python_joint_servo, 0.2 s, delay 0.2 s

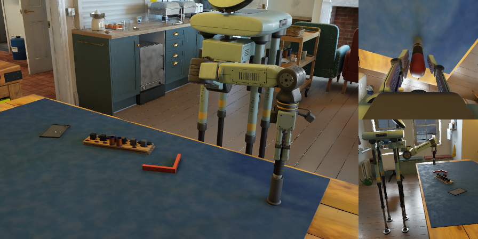R joints -7 109 -89 73 -71 96 -27, 643 428 194, 0 0 -100, -95 -31 0, 44. Torso joints 610. Base. Camera 1696 678 707, -79 -48 -37, -53 85 2
arm.servo_j([-0.131, 1.906, -1.552, 1.271, -1.248, 1.681, -0.466])
arm.gripper.move(0.044)
torso.move(0.610)
base.move(0.000, 0.000, 0.000)

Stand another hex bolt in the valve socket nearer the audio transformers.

arm.servo_j([-0.170, 1.989, -1.506, 1.151, -1.200, 1.788, -0.513])
